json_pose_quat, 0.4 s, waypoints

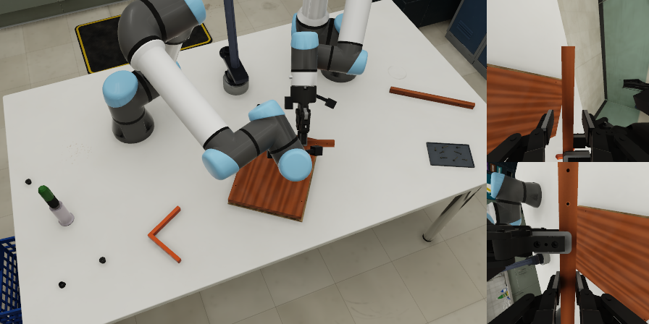R 460 -20 215, -68 24 -70, 66 -24 -72, 20. L 455 45 216, 66 -24 -71, 67 -24 70, 42. Camera 1102 -385 1228, -52 19 -83, 35 94 0
{"right": {"position": [0.460, -0.020, 0.215], "rotation": [0.316, -0.754, -0.529, 0.226], "gripper": 0.020}, "left": {"position": [0.455, 0.045, 0.216], "rotation": [0.312, 0.758, 0.530, 0.216], "gripper": 0.042}}

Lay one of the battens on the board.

{"right": {"position": [0.465, -0.022, 0.211], "gripper": 0.000}, "left": {"position": [0.450, 0.047, 0.222], "rotation": [0.313, 0.758, 0.530, 0.216], "gripper": 0.043}}
